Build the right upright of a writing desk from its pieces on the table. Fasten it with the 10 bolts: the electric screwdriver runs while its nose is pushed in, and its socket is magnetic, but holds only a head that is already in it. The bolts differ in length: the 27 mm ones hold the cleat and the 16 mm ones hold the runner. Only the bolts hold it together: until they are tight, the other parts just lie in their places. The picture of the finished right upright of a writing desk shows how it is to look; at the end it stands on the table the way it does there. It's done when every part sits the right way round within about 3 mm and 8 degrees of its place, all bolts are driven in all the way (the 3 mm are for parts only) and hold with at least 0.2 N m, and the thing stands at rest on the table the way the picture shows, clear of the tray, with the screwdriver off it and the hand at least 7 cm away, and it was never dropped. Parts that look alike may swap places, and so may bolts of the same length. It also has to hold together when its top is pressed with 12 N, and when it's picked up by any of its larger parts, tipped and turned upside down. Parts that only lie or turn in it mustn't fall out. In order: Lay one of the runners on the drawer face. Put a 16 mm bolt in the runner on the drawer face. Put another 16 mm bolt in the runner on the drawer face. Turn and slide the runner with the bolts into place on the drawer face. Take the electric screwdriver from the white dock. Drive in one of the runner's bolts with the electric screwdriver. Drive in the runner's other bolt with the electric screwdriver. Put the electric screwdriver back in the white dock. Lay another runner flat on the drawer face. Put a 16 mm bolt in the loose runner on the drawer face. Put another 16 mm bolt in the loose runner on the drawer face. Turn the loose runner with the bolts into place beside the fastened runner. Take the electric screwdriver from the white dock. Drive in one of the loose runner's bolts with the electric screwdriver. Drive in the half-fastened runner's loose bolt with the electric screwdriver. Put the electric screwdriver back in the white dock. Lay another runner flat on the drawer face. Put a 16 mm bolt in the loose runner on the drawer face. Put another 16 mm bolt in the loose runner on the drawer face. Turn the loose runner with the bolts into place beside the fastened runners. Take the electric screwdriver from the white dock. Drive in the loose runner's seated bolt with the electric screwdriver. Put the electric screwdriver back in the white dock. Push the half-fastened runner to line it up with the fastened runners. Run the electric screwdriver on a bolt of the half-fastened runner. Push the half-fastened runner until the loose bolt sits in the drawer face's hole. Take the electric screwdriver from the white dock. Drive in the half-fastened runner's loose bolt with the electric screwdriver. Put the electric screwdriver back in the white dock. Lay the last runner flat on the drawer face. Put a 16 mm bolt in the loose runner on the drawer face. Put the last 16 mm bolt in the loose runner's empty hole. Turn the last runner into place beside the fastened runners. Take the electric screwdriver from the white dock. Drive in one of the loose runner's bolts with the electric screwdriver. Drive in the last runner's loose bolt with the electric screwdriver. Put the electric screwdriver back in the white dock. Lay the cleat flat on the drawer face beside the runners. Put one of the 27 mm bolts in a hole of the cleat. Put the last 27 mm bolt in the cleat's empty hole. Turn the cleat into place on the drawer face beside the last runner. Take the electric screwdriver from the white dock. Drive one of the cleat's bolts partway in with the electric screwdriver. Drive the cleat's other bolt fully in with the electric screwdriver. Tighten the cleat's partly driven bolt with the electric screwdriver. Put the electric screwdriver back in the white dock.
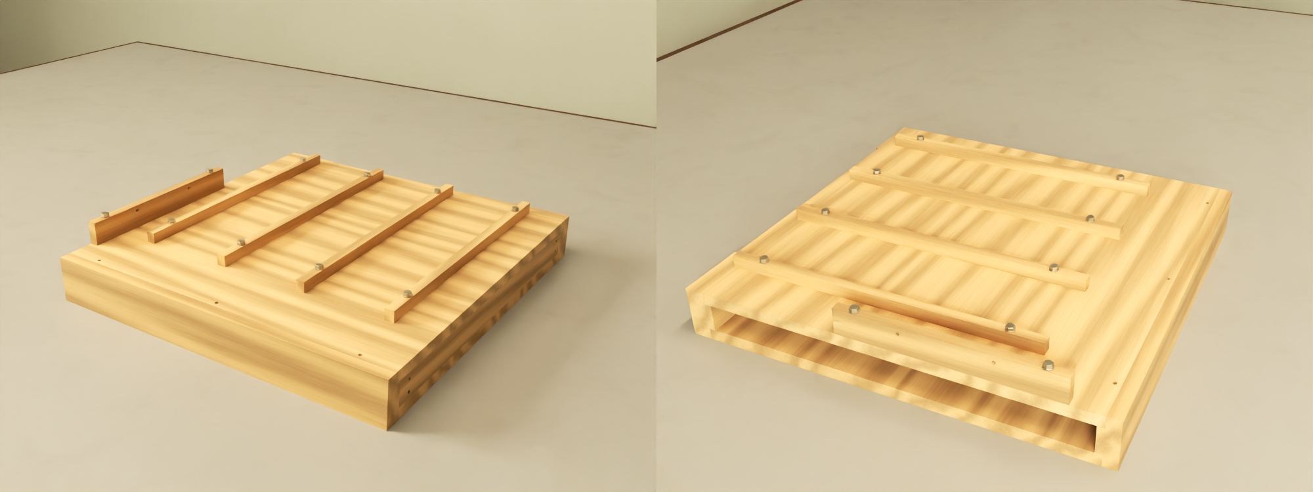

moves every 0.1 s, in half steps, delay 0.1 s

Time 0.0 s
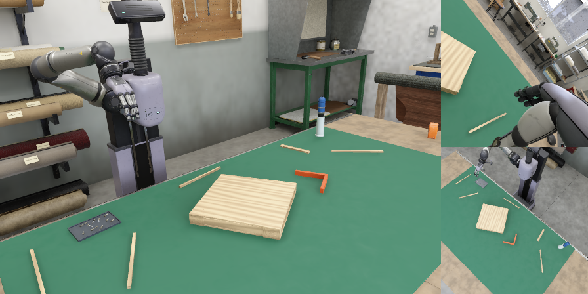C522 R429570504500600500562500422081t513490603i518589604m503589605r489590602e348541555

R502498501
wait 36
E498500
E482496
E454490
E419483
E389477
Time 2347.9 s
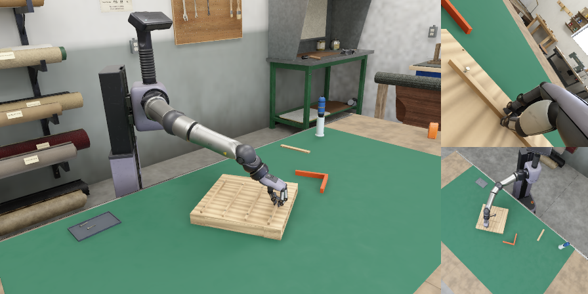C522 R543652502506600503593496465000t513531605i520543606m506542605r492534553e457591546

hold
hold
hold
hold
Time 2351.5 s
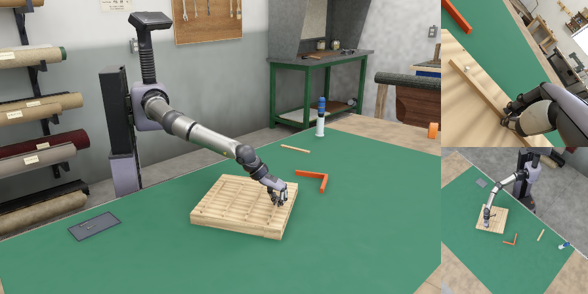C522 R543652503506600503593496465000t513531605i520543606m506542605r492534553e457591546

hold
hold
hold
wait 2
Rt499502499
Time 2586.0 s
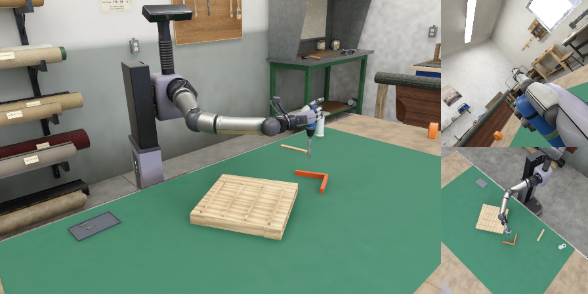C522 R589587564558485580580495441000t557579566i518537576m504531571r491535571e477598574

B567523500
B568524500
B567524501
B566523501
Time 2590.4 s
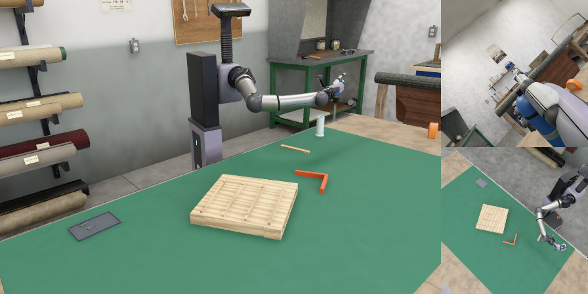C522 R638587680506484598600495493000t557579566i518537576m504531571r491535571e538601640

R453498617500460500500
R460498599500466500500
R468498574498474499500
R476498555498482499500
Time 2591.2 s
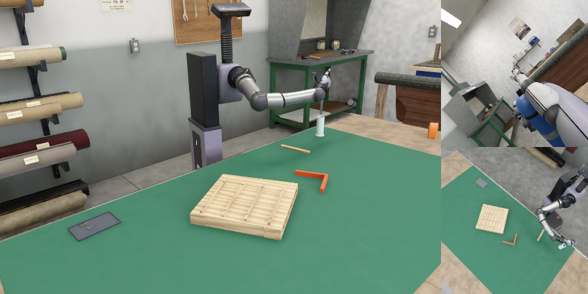C522 R627587705476483596597494523000t557579566i518537576m504531571r491535571e542599640

hold
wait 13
R499502504
R501512508498500499500
R502526510
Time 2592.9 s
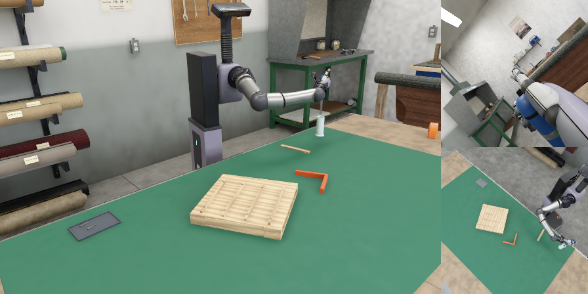C522 R626587706476484596597494523000t557579566i518537576m504531571r491535571e542599641

R502542510
R501556508498500499500
R498562506
R496566505
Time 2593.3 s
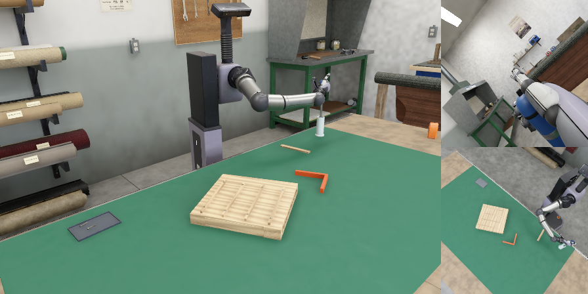C522 R627594707476484596597494523000t557579566i518537576m504531571r491535571e543600641

R497566503
R497564503
R500560503
R502554501
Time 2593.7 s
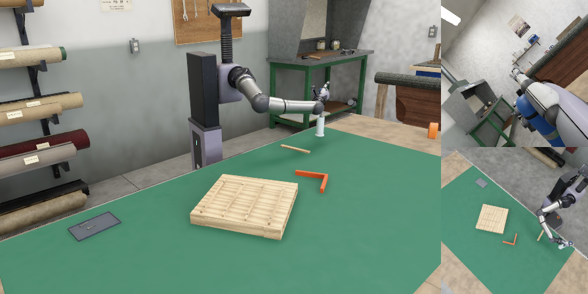C522 R627604707476484596597493523000t557579566i518537576m504531571r491535571e544602641

R500544503
R499532502
R497518503
hold
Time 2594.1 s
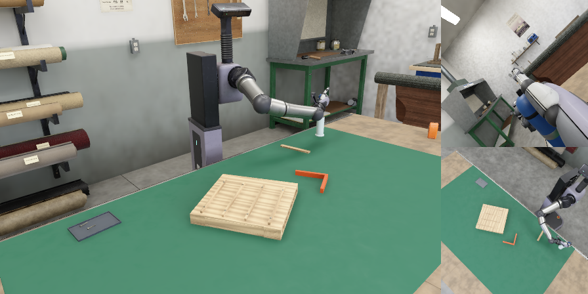C522 R627612707476484596597493523000t557579566i518537576m504531571r491535571e545603642

hold
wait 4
R499500502
R499504502
R500508503
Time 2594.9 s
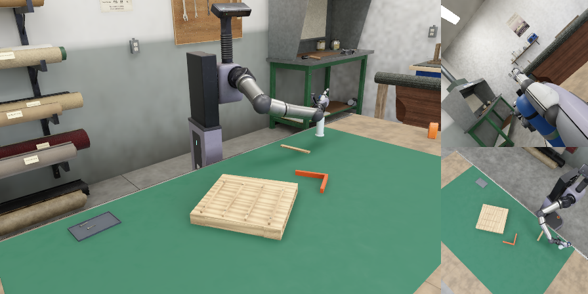C522 R627612707476484596597493523000t557579566i518537576m504531571r491535571e546603642

R500510503
R500508503
R499508502
hold
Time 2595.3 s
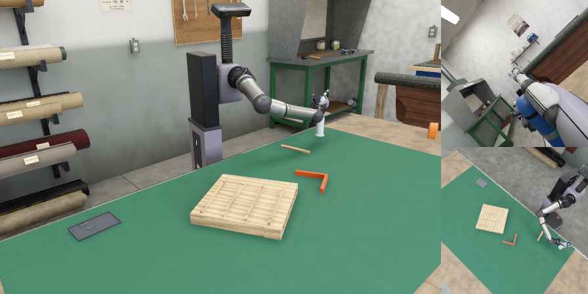C522 R627614707476484596597494523000t557579566i518537576m504531571r491535571e546603642

hold
R500500503
hold
hold
hold
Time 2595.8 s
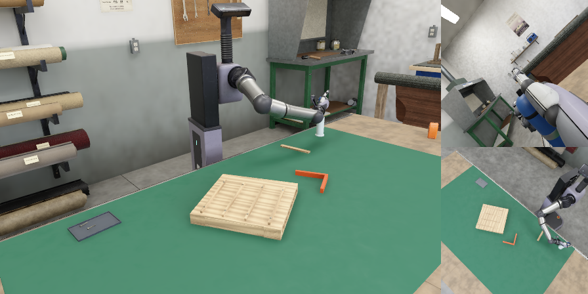C522 R627615707476484596597494523000t557579566i518537576m504531571r491535571e546603642

hold
R499500504i500500497m501501496r500501498
Ri501508504m500510508r500505505
Ri501521510m500524517r499520513
Ri502524510m500535520r499524514
Rt499500501i501520507m500528513r499524511
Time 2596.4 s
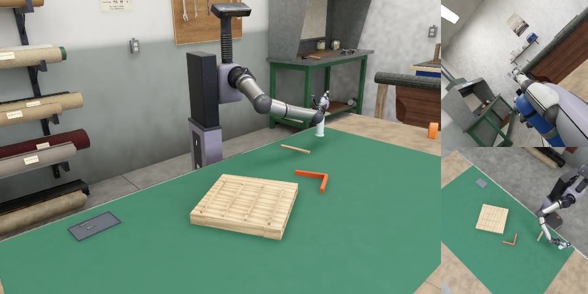C522 R627615707476485596597494523000t555579567i519550583m504545583r490546580e546603642

Rt499501500i500512503m500516507r499514506
Ri500507501m500509502r499508503
hold
Rt499501500
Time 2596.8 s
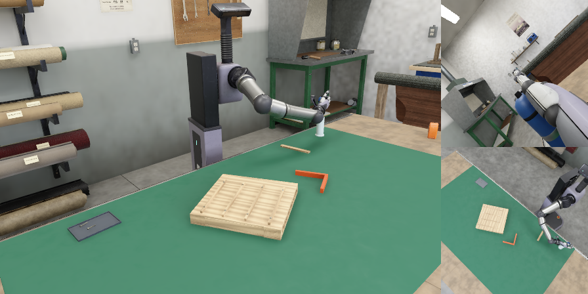C522 R627615707476485596597493523000t555580567i519567588m504569593r489565589e546603642

Rm500501500
Rt498501500
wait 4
R502500501
R509498495
R521496484
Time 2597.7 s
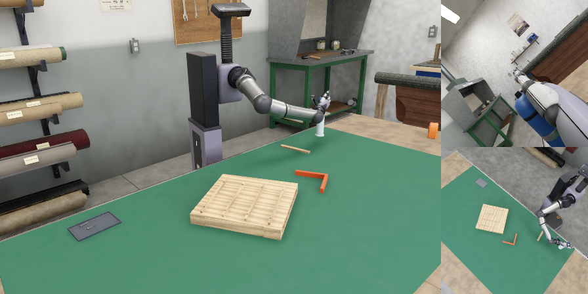C522 R627615707476485596597493523000t554581567i519568588m504571593r489566589e546603642

R529472477
R533442475
R525410482t501500500
R515388489
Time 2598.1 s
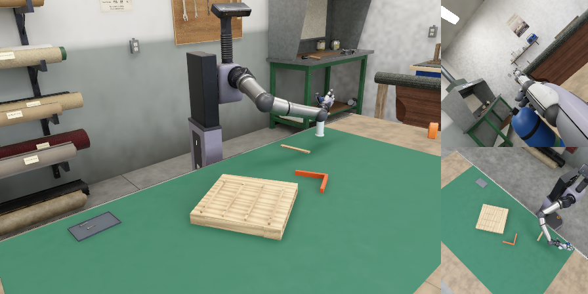C522 R631610703476485596597493523000t553581567i519568588m504571593r489566589e549601643

R507374495
R503370497
R500378500
R500394503
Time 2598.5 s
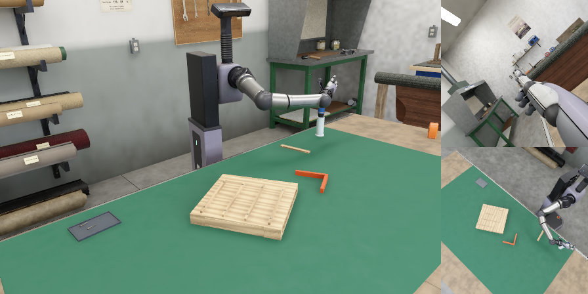C522 R633591702476485596597494523000t554581567i519568588m504571593r489566589e548599642

R499426504
R500458503
R499482502
hold
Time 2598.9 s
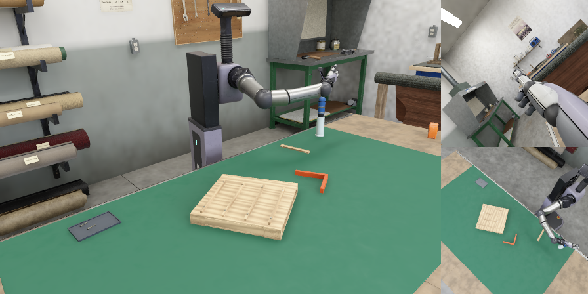C522 R633580702476485596597493523000t554581567i519568588m504571593r489566589e548597641

hold
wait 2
R498498506498498499500
R495496522493494496500
R487494551481484492500
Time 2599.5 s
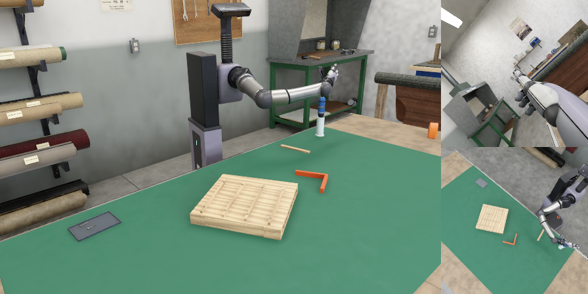C522 R633580702475485596597493524000t554581567i519568588m504571593r489566589e548597641

R476492586466472488500
R462494619448462481500
R450500640431454474500
R441508651417452466500
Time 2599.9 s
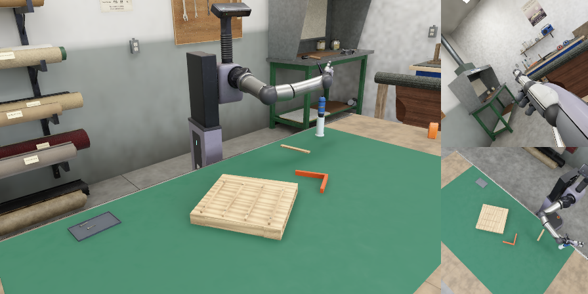C522 R628579716461505592592492540000t554581567i519568588m504571593r489566589e553593643

R438518648405452458500
R441524638398458450500
R451524620396464441500
R465518603400474433500
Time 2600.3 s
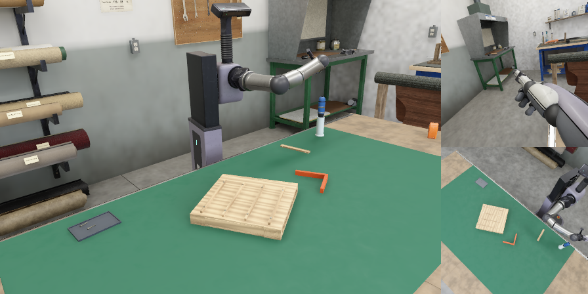C522 R618584738447556563577501564000t554581567i519568588m504571593r489566589e566583649

R479508586408482429500
R490496572420490427500
R498486563436494430500
R501478552451496437500e524436559
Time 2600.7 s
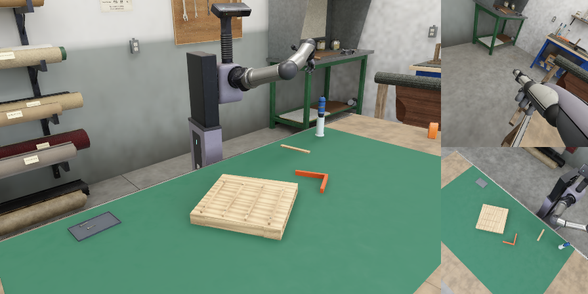C522 R615587750471594520571507570000t554581567i519568588m504571593r489566589e577568660

R501476542465498448500
R502480530478498464500
R499488517488500480500
R499494507
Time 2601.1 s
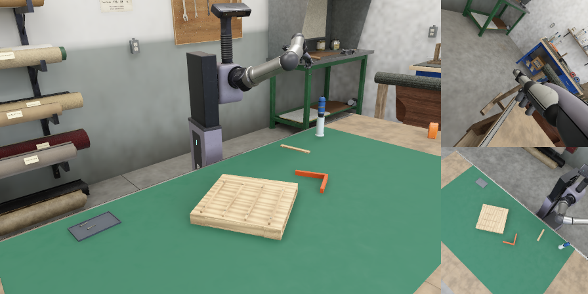C522 R617585755497600501571501570000t554581567i519568588m504571593r489566589e580559668

hold
hold
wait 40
R499496502
Re503510503
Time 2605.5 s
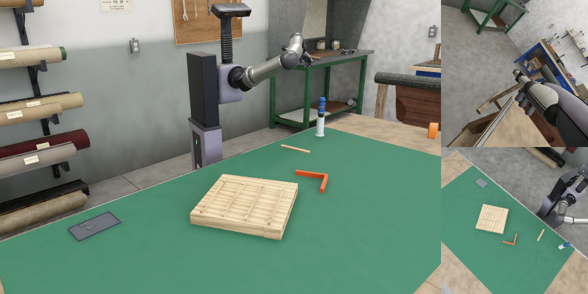C522 R617584756500600500571500570000t554581567i519568588m504571593r489566589e580558669

Re501518506
Re501526508
Re498528509
R497498503e500528510
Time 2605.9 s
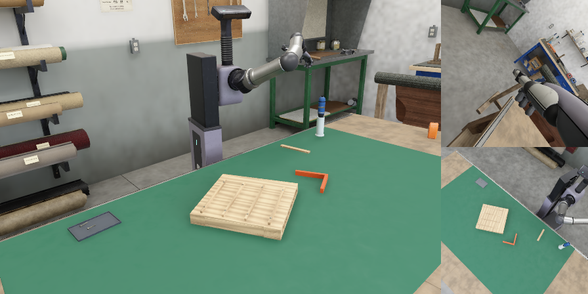C522 R617584756500600500571500570000t554581567i519568588m504571593r489566589e580560669

hold
R499500502e498522509
hold
hold
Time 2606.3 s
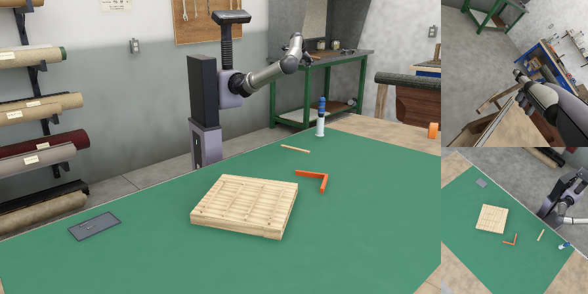C522 R617584756500600500571500570000t554581567i519568588m504571593r489566589e580564671

hold
hold
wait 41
Rt504495503i500501504m500498500
Rt510475516i498507512m500490497r501493498
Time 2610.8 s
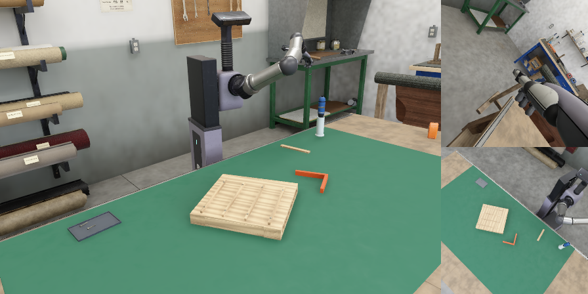C522 R617584756500600500571500570000t554581567i519568588m504571593r489566589e580565671

Rt501449531i495515516m500474485r501479489
Rt474428534i495515512m501470475r502471479
Rt454432523i495512504m501478475r503477472
Rt460455508i498506499r502488477
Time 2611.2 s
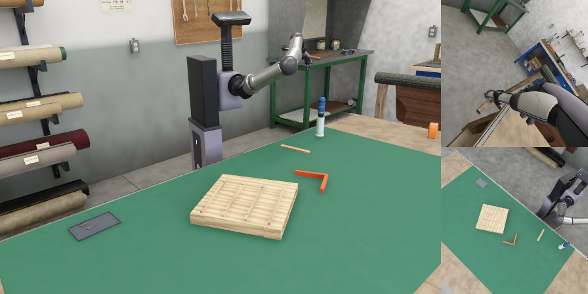C522 R617584756500600500571500570027t550524602i515585605m504543575r490541574e580565671

Rt477476498i499503499r501496487
Rt489490498m500499496
Rt493495498m500499498r500499498
Rt495506500i499494500
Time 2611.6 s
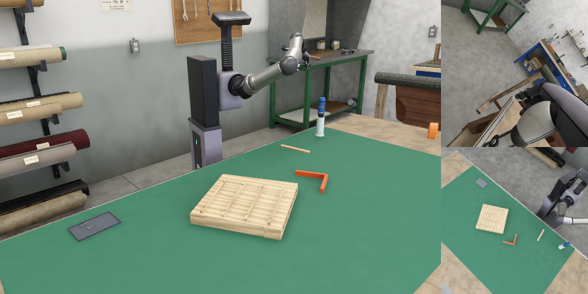C522 R617584756500600500571500570060t516490604i513587604m505537563r492534556e580565671

Rt498512497i499488494
Rt500513494i500488492
Rt500509494i500488487
Ri501490491
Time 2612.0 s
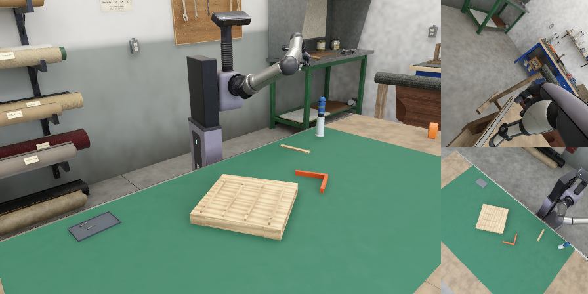C522 R617584756500600500571500570037t511506603i513574599m505536563r492533555e580565671

Rt503496492i501490495
Ri501492499
Rt499500489
Rt500508493
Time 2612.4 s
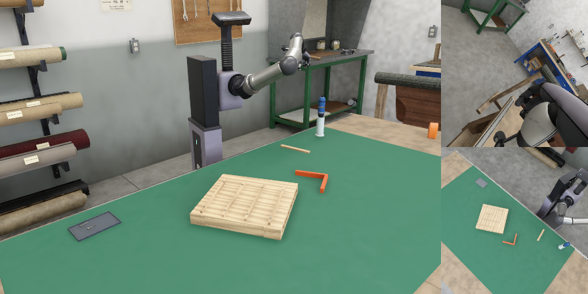C522 R617584756500600500571500570030t513507596i514562592m505536563r492533555e580565671

Rt501510495
Rt501506498i500499499
Rt500503500i501493497m500500498r500501499
Rt500509498i502487494m500500497r500500497
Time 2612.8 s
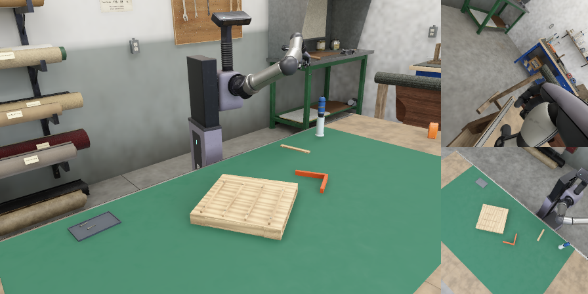C522 R617584756500600500571500570020t513515591i514560591m505536563r492533555e580565671

Rt501513496i503485493
Rt500497500i499506503m500500502r500500501
Rt500496501m500500502
Ri498512505
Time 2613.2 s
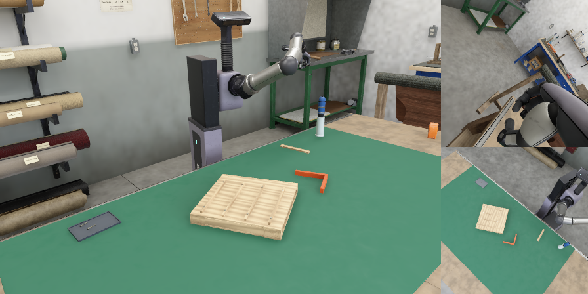C522 R617584756500600500571500570010t514521590i515552589m505536561r492534554e580565671

hold
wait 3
E501501
E515504
E540509
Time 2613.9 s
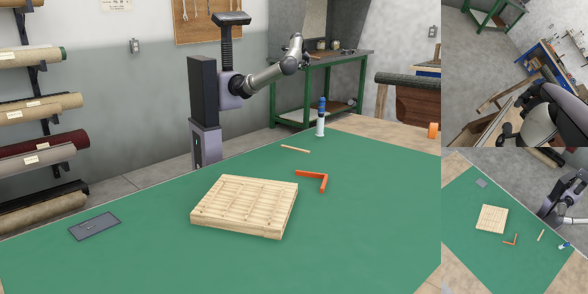C522 R617584756500600500571500570017t513518591i514560592m505536562r492534555e580565671

E573516
E604523
E630529
E646532
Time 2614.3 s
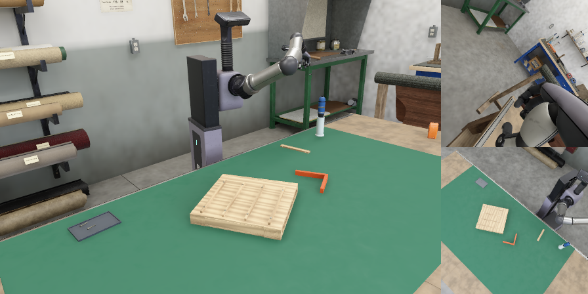C522 R617584756500600500571500570017t513518591i514560592m505536562r492534555e580565671

E653533
E648532
E633529
E608524
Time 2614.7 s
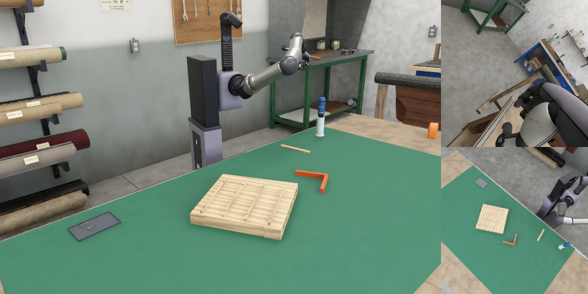C522 R617584756500600500571500570017t513518591i514560592m505536562r492534555e580565671

E576517
hold
hold
hold
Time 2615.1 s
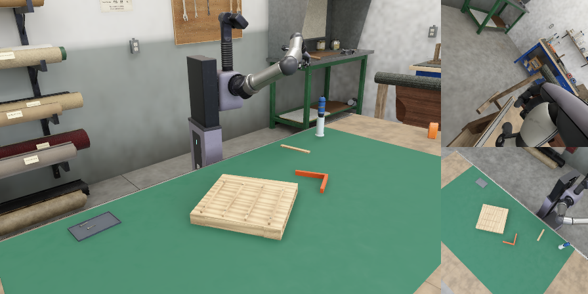C522 R617584756500600500571500570017t513518591i514560592m505536562r492534555e580565671

hold
hold
hold
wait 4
B497499493
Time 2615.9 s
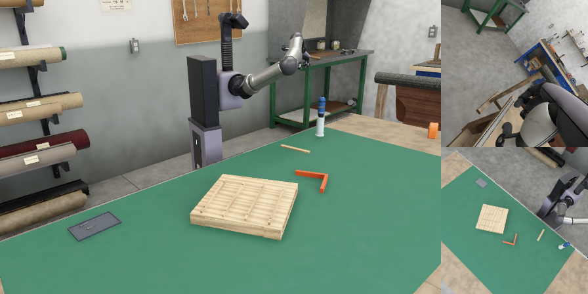C522 R617584756500600500571500570017t513518591i514560592m505536562r492534555e580565671

B490496479
B481492461
B474489447
B470488440
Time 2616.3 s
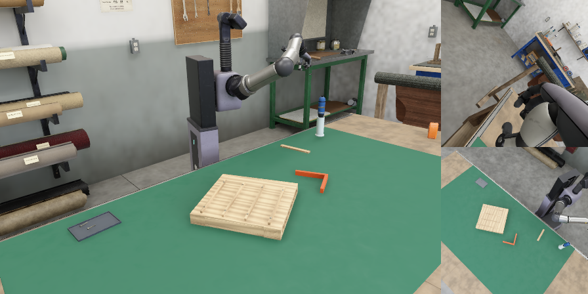C522 R614585742499600500577501564017t513518591i514560592m505536562r492534555e572565663

B471489441
B475491448
B482493462
B490496480
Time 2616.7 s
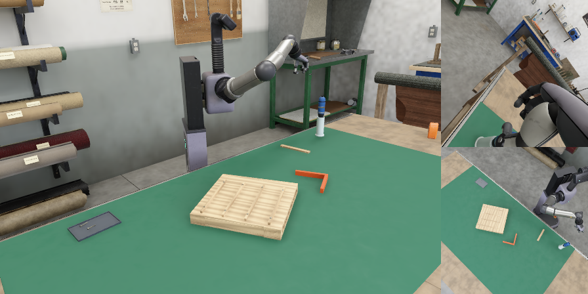C522 R603584713500600500586500550017t513518591i514560592m505536562r492534555e549565642

B495497488
B492493480
B485488463
B478483448
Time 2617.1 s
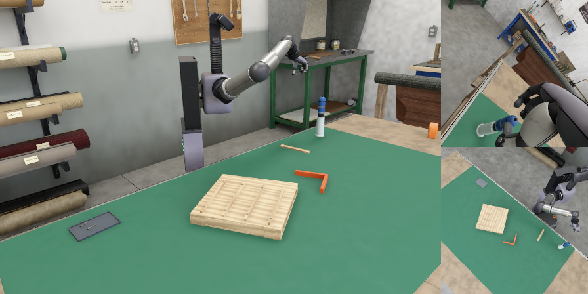C522 R601585704499600500589501545017t513518591i514560592m505536562r492534555e541565635

B475481440
B475481440
B478484448
B484488463
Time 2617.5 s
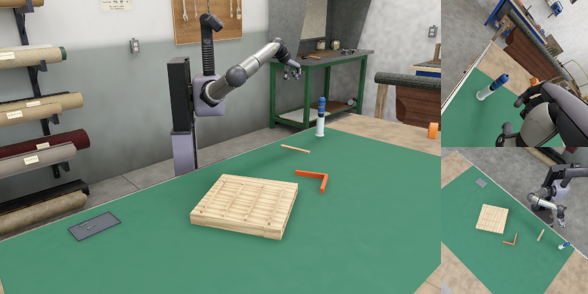C522 R585584673500600501596500529017t513518591i514560592m505536562r492534555e516565618

B492494481
B496496488
B494491479
B488484462
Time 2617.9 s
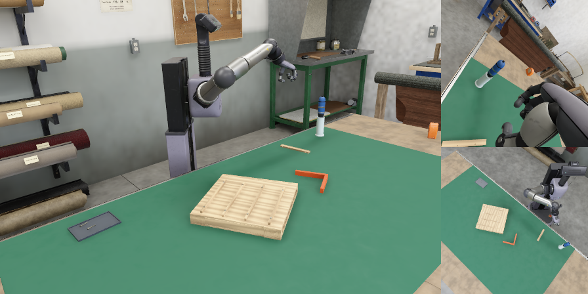C522 R578584664500600500597500522017t513518591i514560592m505536562r492534555e503565611

B483478447
B480475440
B481475441
B484479449
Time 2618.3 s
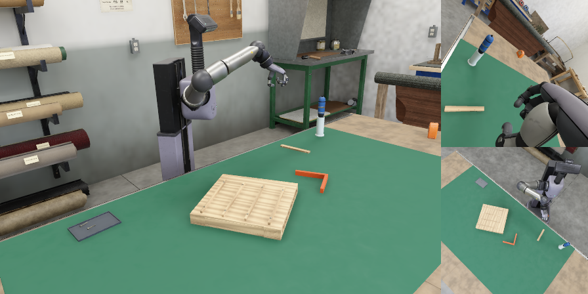C522 R560584637500600501600500507017t513518591i514560592m505536562r492534555e481565599

B488486463
B494493482
hold
hold
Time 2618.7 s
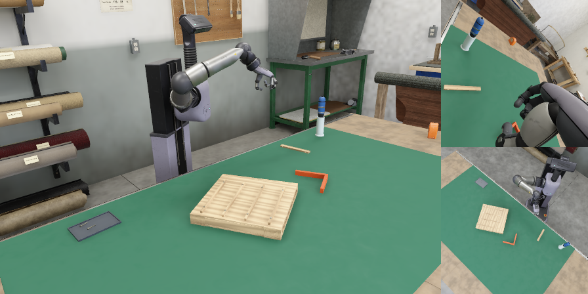C522 R548584624500600500600500497017t513518591i514560592m505536562r492534555e462565592

hold
hold
R496498501
hold
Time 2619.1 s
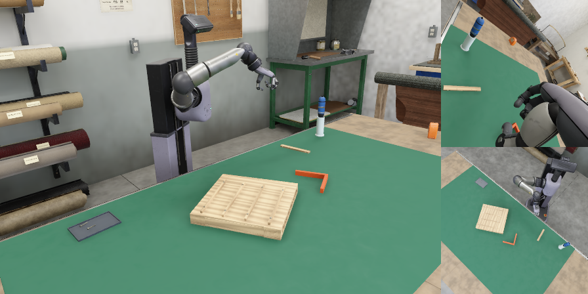C522 R549584624500600500600500498017t513518591i514560592m505536562r492534555e462565592

hold
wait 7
R503502503500498500500
R517522511500490500500
R533548519500480500500
